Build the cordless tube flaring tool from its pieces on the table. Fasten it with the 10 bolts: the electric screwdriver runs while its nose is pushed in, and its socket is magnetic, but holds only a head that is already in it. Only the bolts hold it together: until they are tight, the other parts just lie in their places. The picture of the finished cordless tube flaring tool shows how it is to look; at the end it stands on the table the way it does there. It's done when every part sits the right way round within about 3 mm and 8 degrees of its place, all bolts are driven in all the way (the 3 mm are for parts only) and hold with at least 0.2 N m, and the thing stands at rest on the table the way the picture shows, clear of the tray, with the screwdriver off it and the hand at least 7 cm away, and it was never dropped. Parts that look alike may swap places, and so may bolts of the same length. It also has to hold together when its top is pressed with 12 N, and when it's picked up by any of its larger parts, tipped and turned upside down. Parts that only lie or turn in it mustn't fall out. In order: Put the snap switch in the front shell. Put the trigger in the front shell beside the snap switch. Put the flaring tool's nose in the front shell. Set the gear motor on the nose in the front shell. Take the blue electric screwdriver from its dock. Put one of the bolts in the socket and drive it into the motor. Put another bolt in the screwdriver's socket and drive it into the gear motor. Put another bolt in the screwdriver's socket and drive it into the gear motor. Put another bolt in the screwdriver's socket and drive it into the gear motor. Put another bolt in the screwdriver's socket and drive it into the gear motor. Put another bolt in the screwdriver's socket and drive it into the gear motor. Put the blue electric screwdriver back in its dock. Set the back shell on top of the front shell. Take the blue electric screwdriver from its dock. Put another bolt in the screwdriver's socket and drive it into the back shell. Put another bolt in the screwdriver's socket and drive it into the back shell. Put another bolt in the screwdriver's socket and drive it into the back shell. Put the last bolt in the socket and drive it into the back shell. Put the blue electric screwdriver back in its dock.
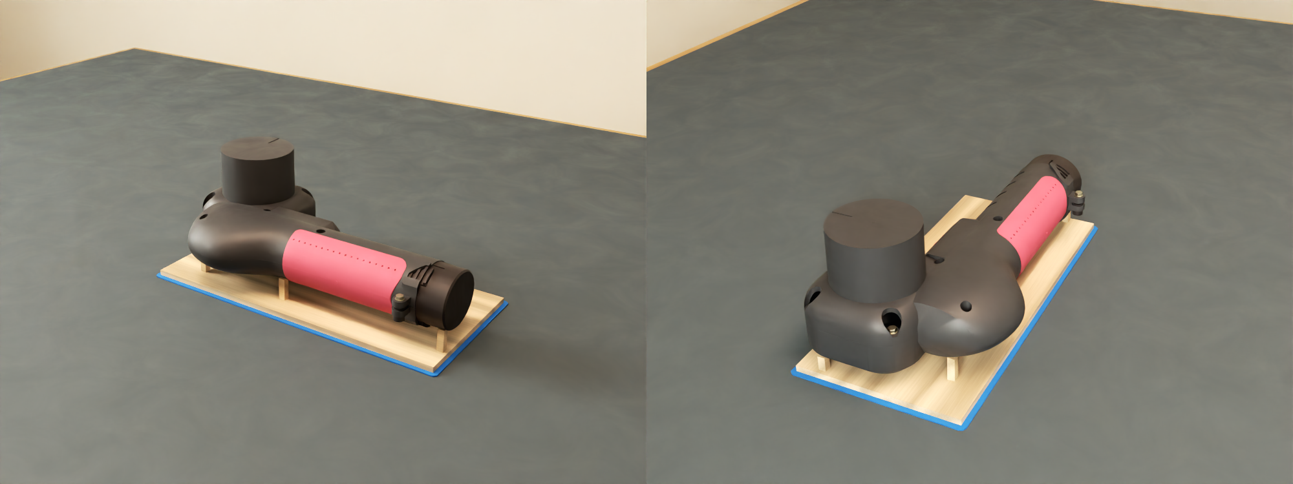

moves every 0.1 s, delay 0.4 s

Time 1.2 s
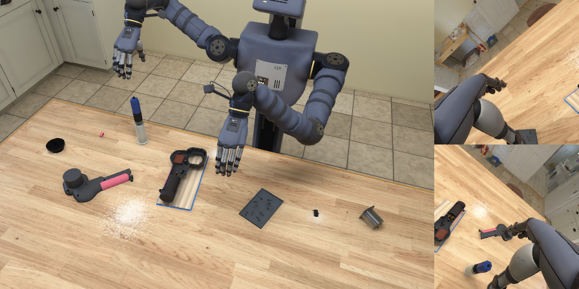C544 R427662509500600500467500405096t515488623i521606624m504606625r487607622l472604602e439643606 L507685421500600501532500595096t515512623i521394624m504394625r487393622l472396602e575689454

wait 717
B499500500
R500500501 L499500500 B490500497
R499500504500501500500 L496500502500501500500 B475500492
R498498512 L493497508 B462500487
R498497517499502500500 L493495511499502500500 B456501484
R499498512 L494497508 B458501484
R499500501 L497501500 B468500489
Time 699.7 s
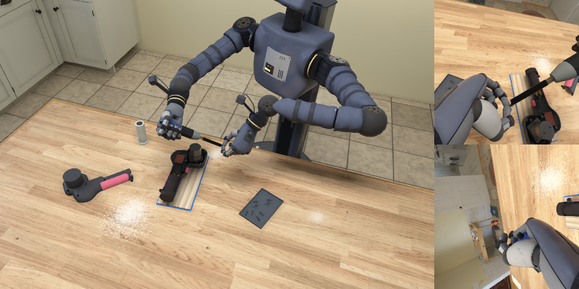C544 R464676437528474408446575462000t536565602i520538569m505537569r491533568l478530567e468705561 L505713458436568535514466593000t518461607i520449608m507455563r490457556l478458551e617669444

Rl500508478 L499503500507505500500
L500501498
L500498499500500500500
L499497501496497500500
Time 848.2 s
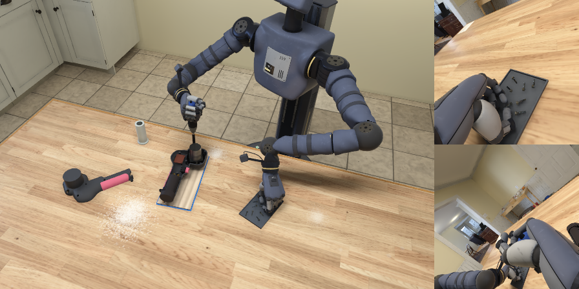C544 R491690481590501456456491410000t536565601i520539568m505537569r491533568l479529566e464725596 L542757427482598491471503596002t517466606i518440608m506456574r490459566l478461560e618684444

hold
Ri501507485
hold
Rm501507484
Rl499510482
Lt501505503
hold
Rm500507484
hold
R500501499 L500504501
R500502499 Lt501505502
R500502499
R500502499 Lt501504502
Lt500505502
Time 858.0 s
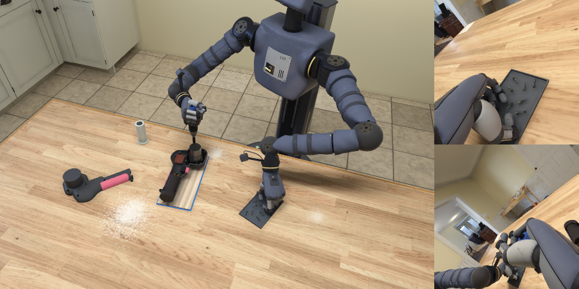C544 R492695481590502456456491410000t536565602i520539568m505537569r491533568l479529566e466728597 L542756427483598491471503596013t518476605i518439608m506456574r490459566l479461559e618684444

R499508500 Lt500496499
Rl500510482
Lt500499500
R498508499
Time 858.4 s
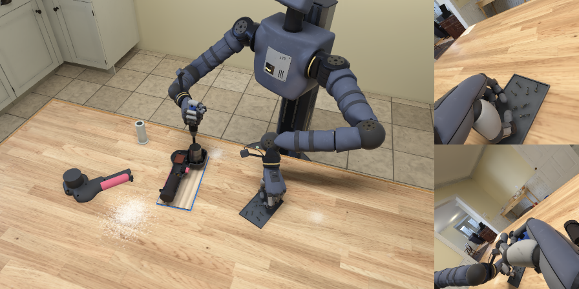C544 R492695481590502456457490410000t536565602i520539568m505537569r491533568l479529566e467728597 L542751427483598491472504596006t518469607i518439608m506456574r490459566l479461559e619682444

hold
hold
hold
hold
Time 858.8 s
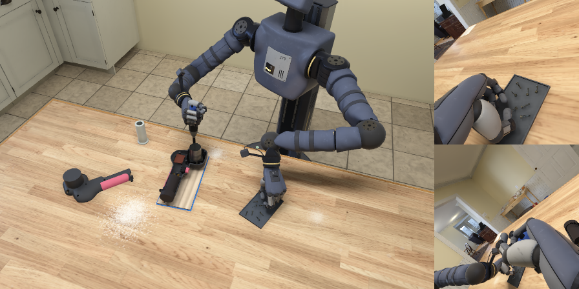C544 R492695481590502456457490410000t536565602i520539568m505537569r491533568l479529565e467728597 L542751427483598491471504596003t518466606i518439608m506456574r490459566l479461559e619682444

R498508500
hold
hold
Rm500507483
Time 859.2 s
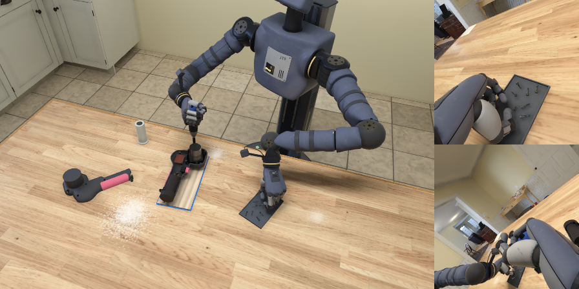C544 R492696481590502456457490410000t536565602i520539568m505537569r491533568l479529565e467728597 L542751427483598491471504596003t518466607i518439608m506456574r490459566l479461559e619682444

hold
R498508499
hold
Rl500511483
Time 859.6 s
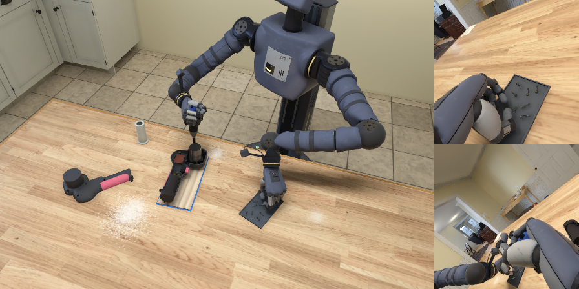C544 R492696481590502456457490410000t536565602i520539568m505537569r491533568l479528565e467728597 L542751427483598491471504596003t518466607i518439608m506456574r490459566l479461559e619682444

hold
hold
R498507500
hold
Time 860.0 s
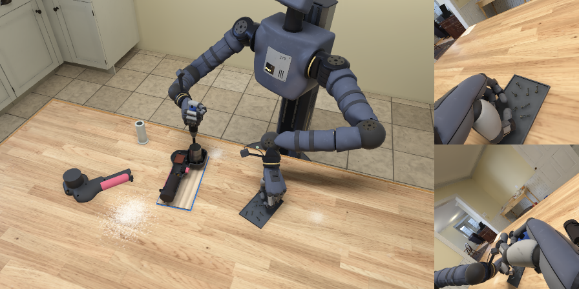C544 R492696481590502456457490410000t536565602i520539568m505537569r491533568l479528565e467728597 L542751427483598491471504596003t518466607i518439608m506456574r490459566l479461559e619682444

hold
hold
hold
Rl499511483
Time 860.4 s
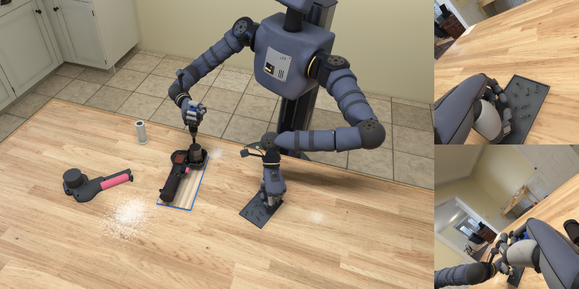C544 R492696481590502456457491410000t536565602i520539568m506537569r491533568l479529565e467729597 L542751427483598491471504596003t518466607i518439608m506456574r490459566l479461559e619682444

hold
R498507500
hold
R499508499
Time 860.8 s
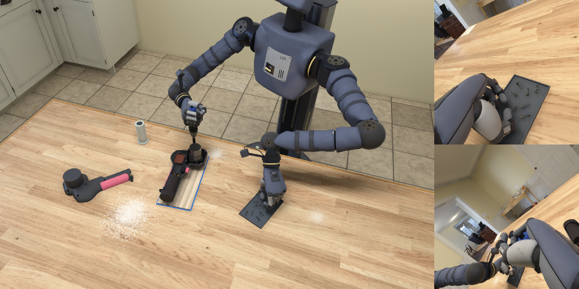C544 R492696481590502456457491410000t536565602i520539568m505537569r491533568l479529565e467729597 L542751427483598491471504596003t518466607i518439608m506456574r490459566l479461559e619682444

hold
Ri499507485
hold
hold
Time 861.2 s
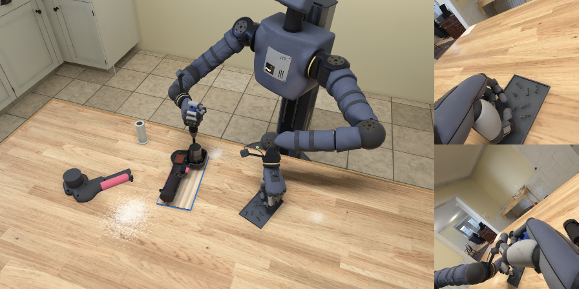C544 R492696481590502456457490410000t536565602i520539568m505537569r491533568l479528565e467729597 L542751427483598491471504596003t518466607i518439608m506456574r490459566l479461559e619682444

hold
hold
Ri501507485
hold
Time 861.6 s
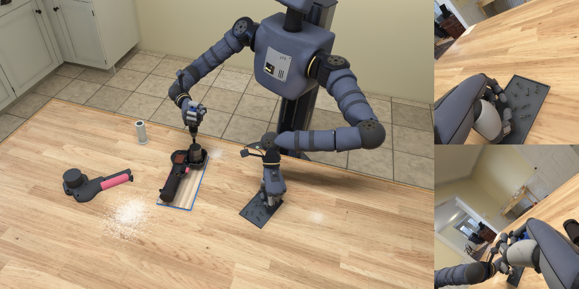C544 R492696481590502456457490410000t536565602i519539568m506537569r491533568l479528565e467729597 L542751427483598491471504596003t518466607i518439608m506456574r490459566l479461559e619682444

hold
hold
hold
hold
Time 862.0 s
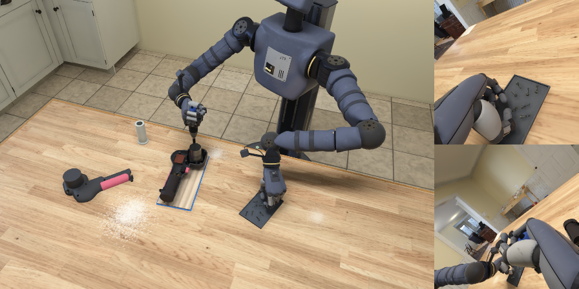C544 R492696481590502457457491410000t536565602i520539568m506537569r491532568l479528565e467729597 L542751427483598491471504596003t518466607i518439608m506456574r490459566l479461559e619682444

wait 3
Rl499511484
hold
hold
R498504500
R498499500
R498492500e496495500
R499488500 L500499500
R499481501
R500479502r500507478
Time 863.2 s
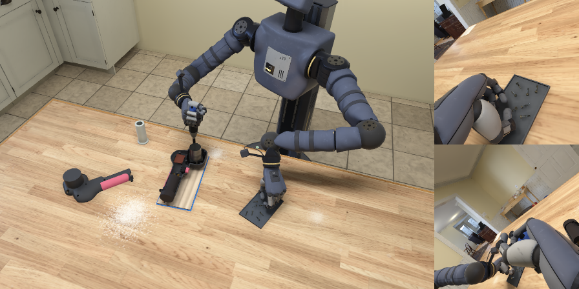C544 R492696481590502456457491410000t536565602i520539568m505537569r491532568l479529566e467728597 L542751427483598491471504596003t518466607i518439608m506456574r490459566l479461559e619682444

R500480502
R499482501e492488499
R499483501
R500482501l500511483
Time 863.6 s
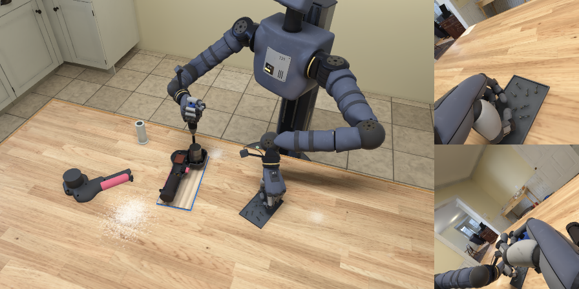C544 R491690481590501456456491410000t536565602i520539568m505537569r491532568l478529565e465726597 L542751427483598491472504596003t518466607i518439608m506456574r490459566l479461559e619682444

R501484501
R501488501
R500493501
R500496501
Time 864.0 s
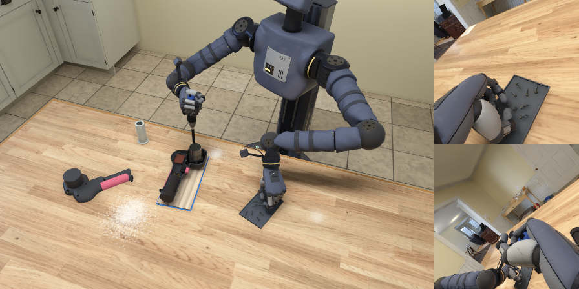C544 R491683481590501456456491410000t536565602i520539568m505537569r491533568l479529565e462721596 L542751427483598491471504596003t518466607i518439608m506456574r490459566l479461559e619682444

hold
hold
hold
hold
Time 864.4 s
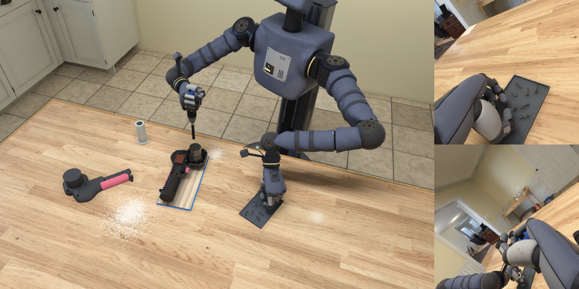C544 R491678481590501456456491410000t536565602i520539568m505537569r491533568l479529565e460718595 L542751427483598491471504596003t518466607i518439608m506456574r490459566l479461559e619682444

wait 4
L500497500
L501491500
Rr499507478 L501491501
L501496503
L501502505
L501506505
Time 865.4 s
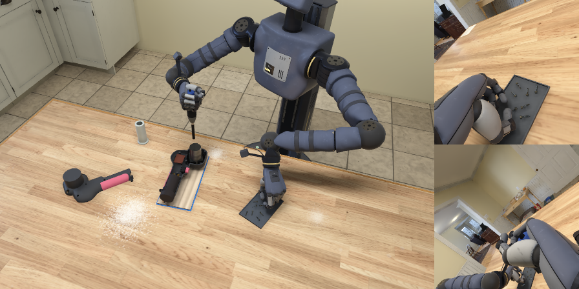C544 R491678481590501456456491410000t536565602i520539568m505537569r491533568l479529565e460718595 L542750427483598491471504596003t518466607i518439608m506456574r490459566l479461559e619682444

L501507504e498500500
hold
hold
Rl499510483
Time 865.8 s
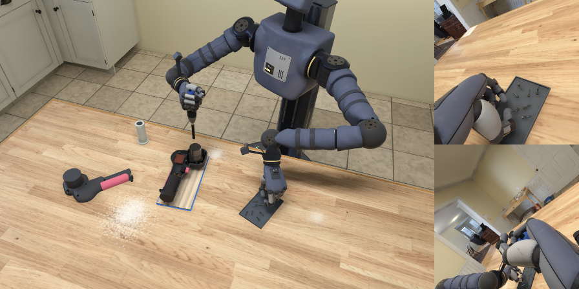C544 R491678482590501456456491410000t536565602i520539568m505537569r491532568l479529565e460718595 L542748428483598491471504596003t518466607i518439608m506456574r490459566l479461559e620681444

hold
hold
hold
hold
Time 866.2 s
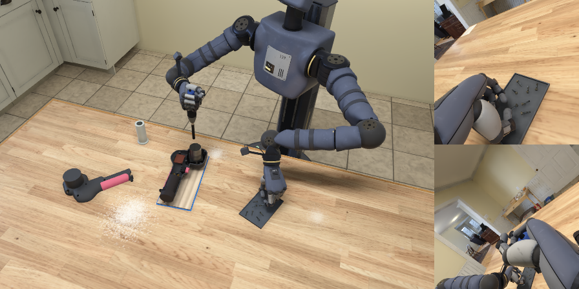C544 R491678482590501456456491410000t536565602i520539568m505537569r491532568l479529565e461718595 L543750429483598491472504596003t518466607i518439608m506456574r490459566l479461559e619681444

L500500500
Rm500507484
hold
hold
hold
Rl500511484
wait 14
Ri499507485
hold
hold
Ri500507485m500507483
hold
hold
hold
Ri501507485
hold
hold
hold
hold
hold
hold
hold
hold
Rr500507478
hold
hold
hold
hold
hold
hold
L500502500500499500500
L499507499500496500500
L498512498500494500500
L497514498500494501500
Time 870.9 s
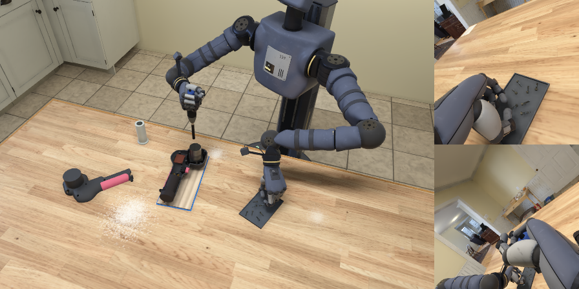C544 R491678481590501456456491410000t536565602i520539568m505537569r491533568l479529565e461718595 L542750429483598491471504596003t518466607i518439608m506456574r490459566l479461559e619681444

L498512499
L500510499500499500500
L500506500
hold
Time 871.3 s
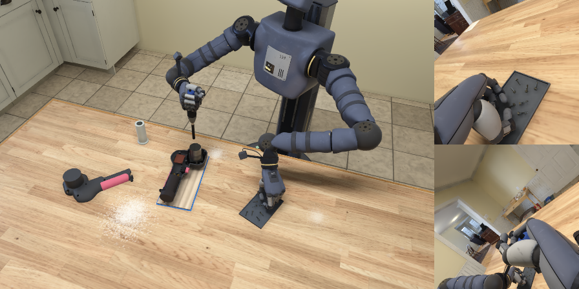C544 R491678481590501456456491410000t536565602i520539568m505537569r491533568l479529565e461718595 L542754428483598490465503594003t518466607i518439608m506456574r490459566l479461559e617683444

hold
L501503499
hold
Rr499507478 Lt500502502
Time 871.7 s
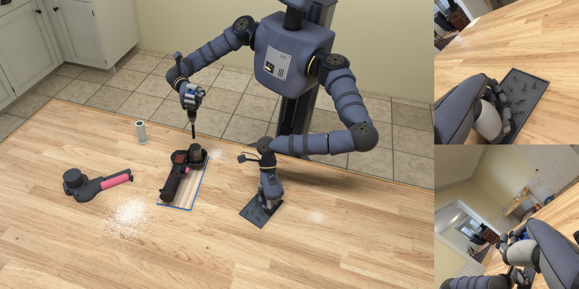C544 R491678482590501456456491410000t536565602i520539568m505537569r491533568l479529565e461718595 L541757428483598490464503593002t518465605i518439608m506456574r490459566l479461559e615685444

Lt500499501i500503500
Lt500497501i500505500
hold
L501504499i501505500
Li501505500
Ri500507485 Lt500499501
Lt500499501i500503500
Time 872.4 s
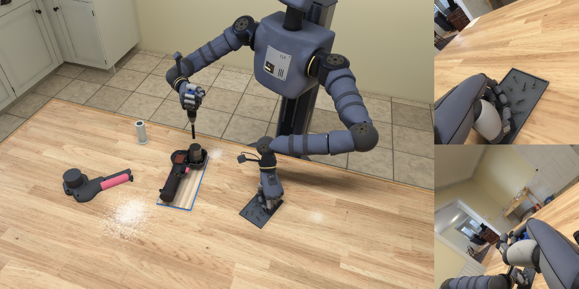C544 R491678482590501456456491410000t536565602i520539568m505537569r491532568l479529565e461718595 L541757428483598490464503593000t518464605i518443608m506456574r490459566l479461559e615685444

Lt500498501
Lt499500500i500502499
Lt500498499i500503498m500500498r500500498l500500499
L501503500i501504498l500500498
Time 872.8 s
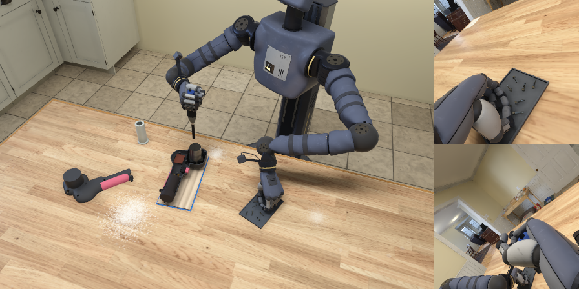C544 R491678482590501456456491410000t536565602i520539568m505537569r491532568l479529565e461718595 L541757428483598490464503593000t518462605i519448607m506456574r490459566l479461559e615685444

L501500500m500500497r500500497
L501495500l500500498
L501490500t500497499
L501487500t500496498i500504498m500500499r500500499
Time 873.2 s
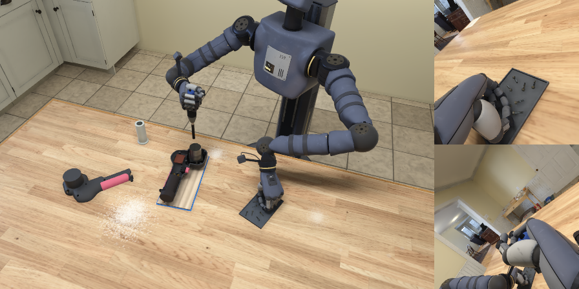C544 R491678482590501456456491410000t536565602i520539568m505537569r491532568l479529565e461718595 L541757428483598490464503593000t518461605i519448607m506456572r490459565l479461559e615685444

L501488501t500495498m500500498r500499499l501499499
L500490501i501505497r500499498
L500494500t501494497i501506497m500500498l500499498
Lt501493497i501506496r500500498
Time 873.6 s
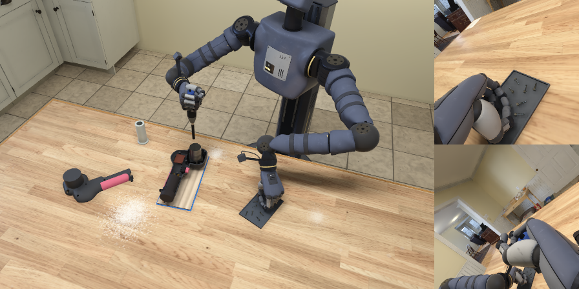C544 R491678481590501456456491410000t536565602i520539568m505537569r491532568l479529565e461718595 L542754428483598490464503593000t518462605i519449607m506456571r490460563l478461557e616684444

Lt501492496i501507496
Lm500500499
Lt501491495i502508495m500500498r500499499l501500499
Li502509494
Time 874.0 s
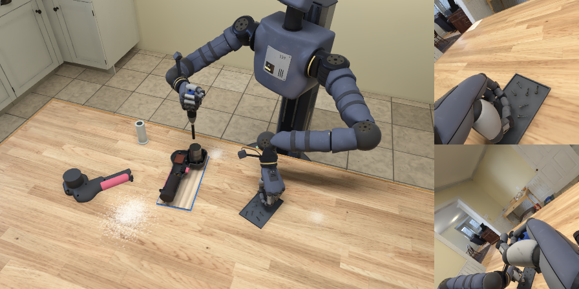C544 R491678481590501456456491410000t536565602i520539568m505537569r491532568l479529565e461718595 L542751428483598490464503593000t517462606i519449608m507456568r490459561l479460555e617683444

Lt501490494r500499498l500500499
Li502510494m500499499
Lt502489493i502510493m500499499l500499499
Rl499511484 Lt502488493i502511493m500499498r500500499
Li502511492l500499499
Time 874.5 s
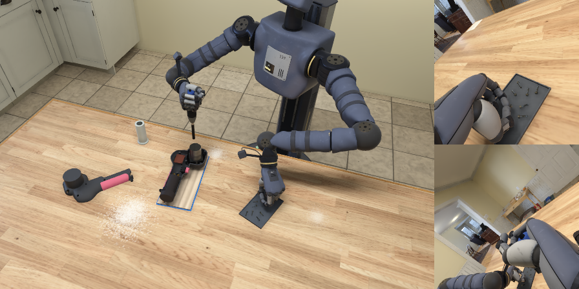C544 R491678481590501456456491410000t536565602i520539568m505537569r491532568l479529565e461718595 L542751428483598490464503593000t517461606i519449608m507456566r490458559l479459554e617683444

Lt502487492i502512492r500499499l500500499
Lt502486492m500500499r500499498l500500499
Li502512491m500500499
Ll500500499
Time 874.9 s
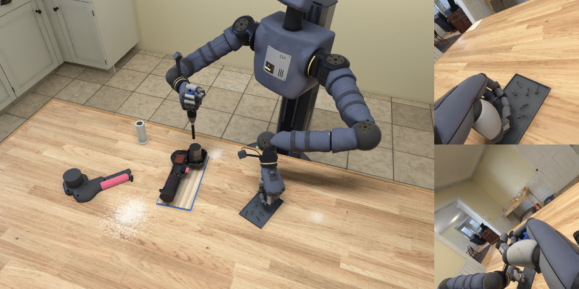C544 R491678482590501456456491410000t536565602i520539568m505537569r491532568l479529565e461718595 L542751428483598490464503593000t518461606i520449608m507455565r490458558l478459553e617683444

Lm500500499
hold
hold
hold
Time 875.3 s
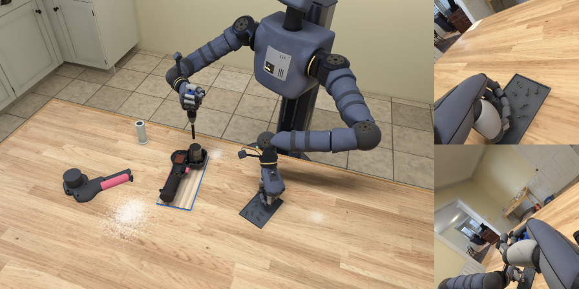C544 R491678482590501456456491410000t536565602i520539568m505537569r491532568l479529565e461718595 L542751428483598490464503593000t518461606i520449608m507455564r490457556l478458552e617683444

R497499497502501499500 L498497502500500501500
R492497492504502496500 L495493505501502503500e501495500
R486495485507504493500 L490488509502504506500
R481494479510507489500i499507485l500511483 L486483514504505509500
R476493473513509485500 L482478518505507511500
R471492469514511482500 L478473521506509513500
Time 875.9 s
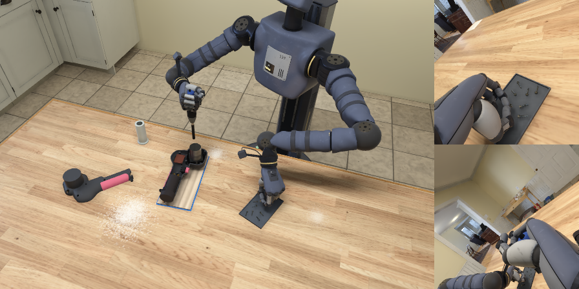C544 R490678481590500456456493411000t536565602i520539568m505537569r491532568l479529565e460718595 L541751428483598490464503593000t518461606i520449608m507455563r490457556l478459551e617683444

R468491467514513481500i500507485 L475471522506510514500t502486491
R466491466513514481500 L474470522507510514500e505491500
R465490466512515481500 L474470523507510515500
R464489468510516481500 L475472524507510515500
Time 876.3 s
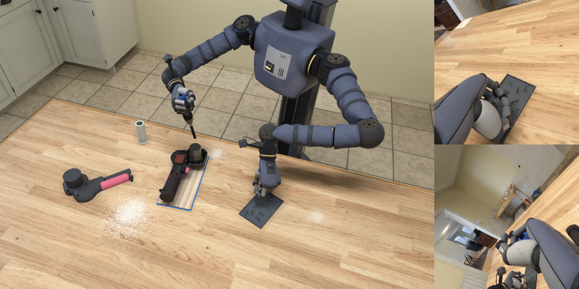C544 R480675470583490445447517417000t536565602i520539568m505537569r491533568l479529565e457708589 L533742435468595499473492596000t518461606i520449608m507455563r490457556l478459551e620680444

R465488470509517481500e500474477 L476474523506510514500
R467489471507517481500 L476475521506509514500e499497500
R470489474505516484500i501507485 L478478517505508512500
R474490479504514487500m501507484 L483481514504506510500
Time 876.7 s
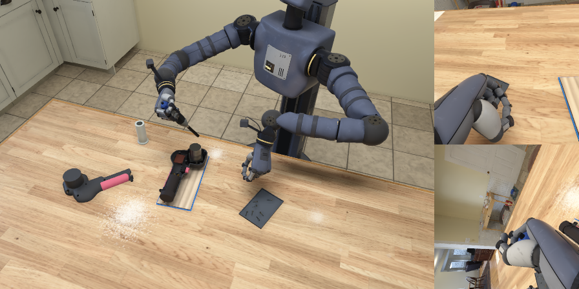C544 R465671454565479427442548434000t536565602i520539568m505537569r491532568l479529565e456697579 L521729446449585514491479597000t518461606i520449608m507455563r490457556l478459551e621677444

R480494485503511490500 L489488511503505507500
R486494490502508493500l499511484 L493491508502503505500
R492496495501505495500 L496495505502502503500
hold
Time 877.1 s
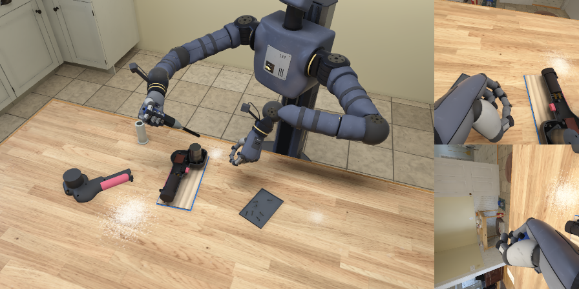C544 R451667442543472414443566450000t536565602i520539568m505537569r491532568l479529565e458689571 L511719454437573526507472596000t518461606i520449608m507455563r490457556l478459551e620676444

Rm500507484r500507479
hold
hold
R501499500501500499500
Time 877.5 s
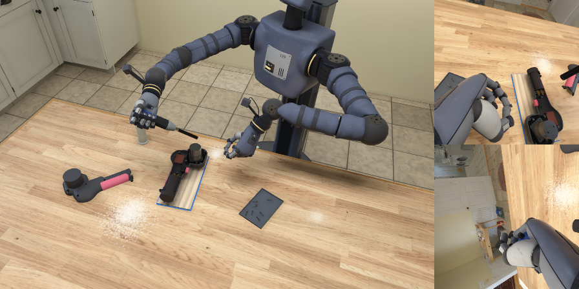C544 R444665437528469409446573458000t536565602i520539568m506537569r491532568l479529565e461686565 L507715458433567533515469594000t518461606i520449608m507455563r490457556l478459551e620677444

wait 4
Li502512492
Ri500507485m499507483
hold
hold
R500499501
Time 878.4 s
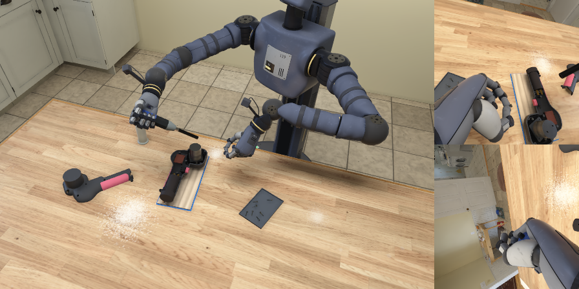C544 R444665437528469409446574459000t536565602i520539568m506537569r491533568l479529565e461686565 L507715458433567533514469594000t518461606i520449608m507455563r490457556l478459551e620677444

Rr499507478
hold
hold
hold
hold
Rm500507484
Lt503486491
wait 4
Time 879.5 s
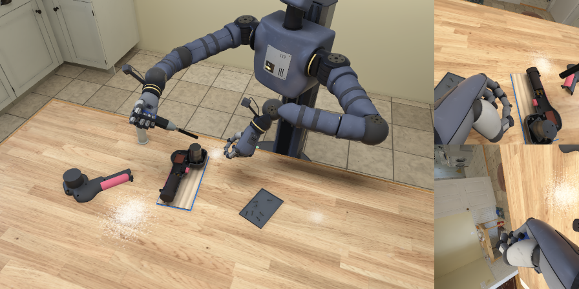C544 R444665437528469409446574459000t536565602i520539568m505537569r491532568l479529565e461686565 L507715458433567533514469594000t518461606i519449608m507455563r490457556l478459551e620677444

hold
hold
hold
Rm501507483
hold
hold
hold
hold
hold
hold
Rm500507484
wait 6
Ri499507486m499507483
hold
hold
hold
Ri500507485
hold
Rm500507483
hold
hold
hold
Ri501506485 Lt503486490
hold
hold
hold
hold
Rm501507483
hold
hold
hold
hold
Rl500511484
Ri500507485
Rm500507484
hold
hold
hold
R502499501
R505499502498498499500l499511484
R510500503494495500500
R519501506489491500500m499507483
R526501508485488500500
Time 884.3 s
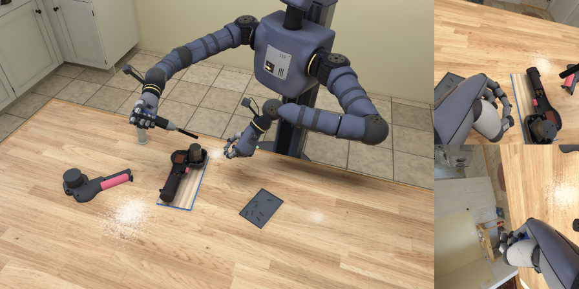C544 R444665437528469409446574459000t536565602i520539568m506537569r491532568l479529565e461686565 L507715458433567533514469594000t518461606i519449608m507455563r490457556l478459551e620677444

R528501509482487501500
R528500509481486501500
R527501509482487501500
R525502508483488501500
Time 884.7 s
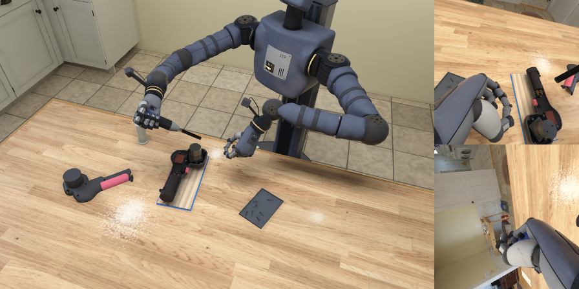C544 R451665439537458417451567444000t536565602i520539568m505537569r491532568l479529565e461695568 L507715458433567533515469594000t518461606i519449608m507455563r490457556l478459551e620677444

R523504506487491501500
R519505504493495500500m500507484
R514505502i499506485
R510505500499500500500
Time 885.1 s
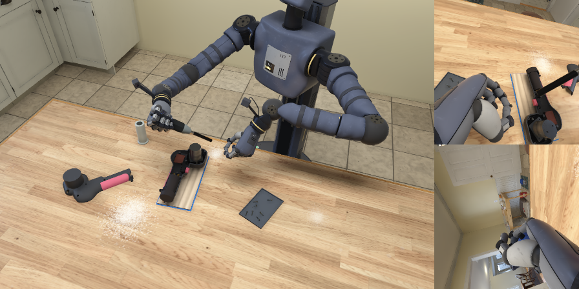C544 R461665443550441437462551422000t536565602i520539568m505537569r491532568l479529565e469710565 L507715458433567533514469594000t518461606i519449608m507455563r490457556l478459551e620677444

R506503500 Li502511493
hold
hold
R500499500
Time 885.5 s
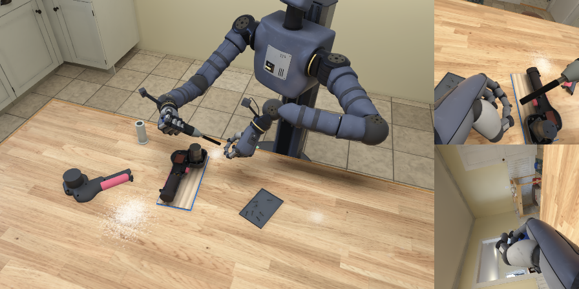C544 R469667446555434450469540414000t536565602i520539568m505537569r491532568l479529565e478719561 L507715458433567533514469594000t518461606i519449608m507455563r490457556l478459551e620677444

hold
Ri500506485 L501499500
hold
Rm501507483
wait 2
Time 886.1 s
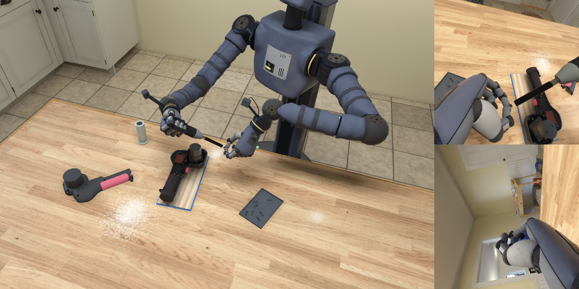C544 R471669446555433450469539413000t536565602i520539568m505537569r491532568l479529565e479720561 L507715458433567533515469594000t518461606i519449608m507455563r490457556l478459551e620677444

hold
hold
hold
hold
Rm500507484
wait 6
Rt498508495
hold
hold
Rm499507483
hold
hold
Lt503485490
Ri501506484
hold
hold
Rm500507484
hold
Ri500506485 L498499501
L496498501
L496497501
L497497500
L498497500
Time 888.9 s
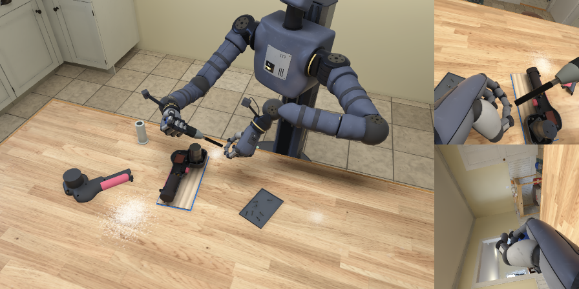C544 R471669446555433450469539413000t536565602i521539568m505537569r491532568l479529565e479720561 L507715458433567533515469594000t518461606i519449608m507455563r490457556l478459551e620677444

Rr500507479 L499498500
L500498500498499500500
Rm501507483 L500498500496498500500
Ri499507485 L500499500500500500500
